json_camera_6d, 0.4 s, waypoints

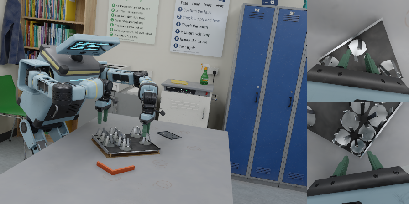R -296 108 1941, -10 98 20, -32 16 -94, 58. L -44 182 1932, -11 97 20, -32 16 -93, 43. Base. Camera 649, 11 -97 -20
{"right": {"position": [-0.296, 0.108, 1.941], "rotation": [0.944, 0.152, -0.294, -0.317, 0.159, -0.935], "gripper": 0.058}, "left": {"position": [-0.044, 0.182, 1.932], "rotation": [0.942, 0.166, -0.293, -0.319, 0.159, -0.934], "gripper": 0.043}, "base": [0.000, 0.000, 0.000]}

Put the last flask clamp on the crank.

{"right": {"position": [-0.296, 0.108, 1.941], "rotation": [0.944, 0.152, -0.294, -0.317, 0.159, -0.935], "gripper": 0.058}, "left": {"position": [-0.043, 0.182, 1.930], "rotation": [0.943, 0.159, -0.293, -0.316, 0.149, -0.937], "gripper": 0.058}, "base": [0.000, 0.000, 0.000]}
